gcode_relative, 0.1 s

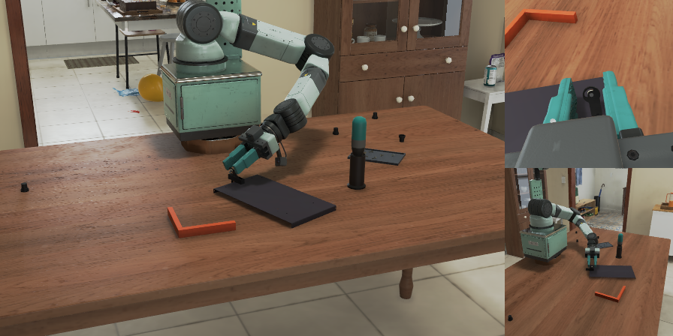R 374 -48 67, 36 -84 -41, -92 -39 0, 30. Camera 1975 -529 685, -89 30 -35, 32 95 -1

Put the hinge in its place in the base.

G91 G1 X-0.5 Y-0.2 Z-0.5 A-0.2 B-0.1 C0.0 S30.0
